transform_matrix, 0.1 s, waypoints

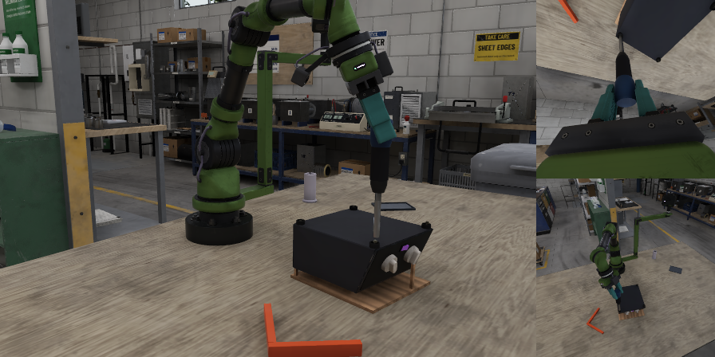R 491 -119 304, 34 22 -91, -54 84 0, 34. Camera 821 -805 378, -62 76 -20, 77 64 0
matrix: -0.769 -0.542 0.340 0.491 -0.494 0.841 0.224 -0.119 -0.406 0.004 -0.914 0.304; gripper: 0.034

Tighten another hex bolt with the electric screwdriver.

matrix: -0.769 -0.542 0.340 0.490 -0.494 0.841 0.223 -0.119 -0.406 0.004 -0.914 0.304; gripper: 0.001
